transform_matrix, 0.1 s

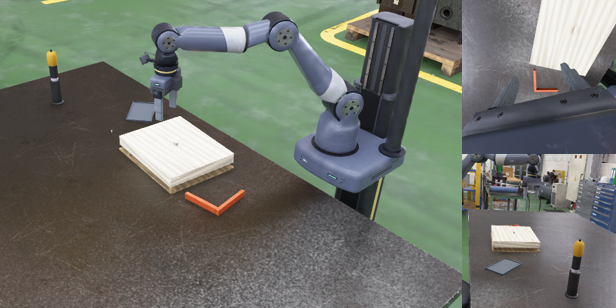R 606 -246 261, 0 0 -100, -90 -44 0, 80. Base. Camera 1520 941 1062, -60 -59 -54, -73 68 5
matrix: 0.441 -0.897 0.002 0.606 -0.897 -0.441 -0.001 -0.246 0.002 -0.002 -1.000 0.261; gripper: 0.080
base: 0.000 0.000 0.000

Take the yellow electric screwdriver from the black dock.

matrix: 0.442 -0.897 0.002 0.606 -0.897 -0.442 0.000 -0.246 0.001 -0.002 -1.000 0.261
base: 0.000 -0.037 0.000
